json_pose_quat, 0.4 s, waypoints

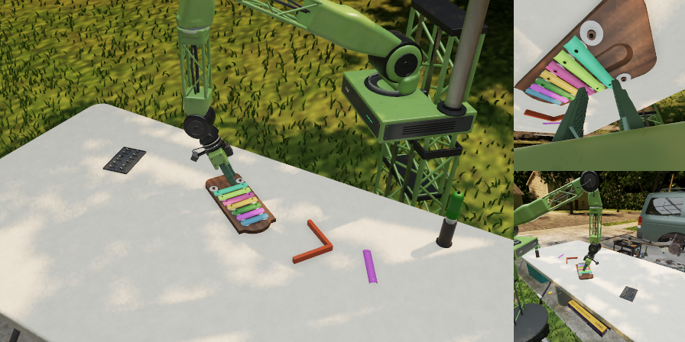R 619 91 54, -40 15 -91, -11 -99 -11, 40. Base. Camera 849 1488 1123, -18 -79 -59, -98 21 1
{"arm": {"position": [0.619, 0.091, 0.054], "rotation": [0.067, -0.975, 0.044, 0.207], "gripper": 0.040}, "base": [0.000, 0.000, 0.000]}

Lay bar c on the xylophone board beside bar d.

{"arm": {"position": [0.619, 0.113, 0.061], "rotation": [0.070, -0.945, 0.266, 0.175]}}
